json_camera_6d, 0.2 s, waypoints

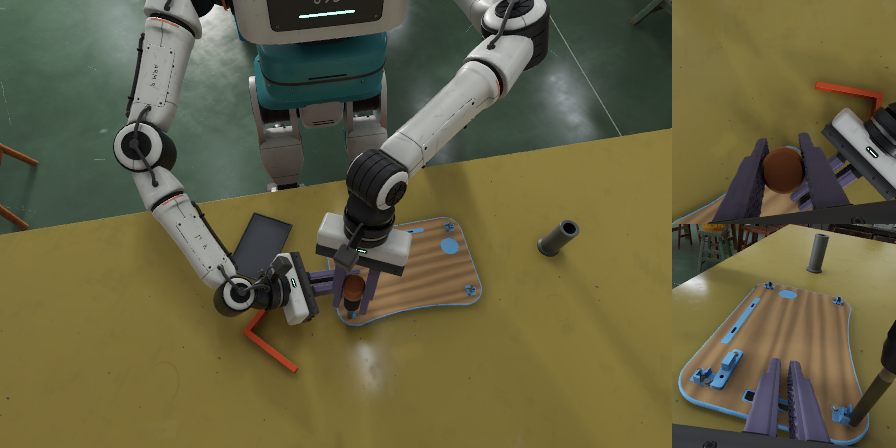R 38 112 884, 84 -6 54, 33 85 -42, 9. L 25 130 710, -10 72 69, -96 -25 12, 34. Base. Camera 871, 0 -44 -90
{"right": {"position": [0.038, 0.112, 0.884], "rotation": [0.433, -0.529, -0.730, 0.331, 0.846, -0.417], "gripper": 0.009}, "left": {"position": [0.025, 0.130, 0.710], "rotation": [-0.253, 0.651, -0.715, -0.962, -0.247, 0.115], "gripper": 0.034}, "base": [0.000, 0.000, 0.000]}

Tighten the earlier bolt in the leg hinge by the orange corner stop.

{"right": {"position": [0.038, 0.114, 0.888], "rotation": [0.440, -0.528, -0.726, 0.332, 0.847, -0.415], "gripper": 0.010}, "left": {"position": [0.025, 0.132, 0.715], "rotation": [-0.253, 0.652, -0.715, -0.962, -0.248, 0.114], "gripper": 0.025}, "base": [0.000, 0.000, 0.000]}
